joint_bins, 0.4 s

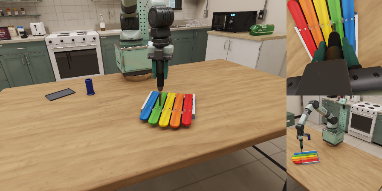R joints 16 45 19 93 -19 46 47, 529 -53 188, 0 0 -100, -56 -83 0, 34. Camera 1168 -337 431, -86 28 -43, 32 95 -4

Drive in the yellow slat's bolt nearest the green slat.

124 132 127 122 128 130 130 66
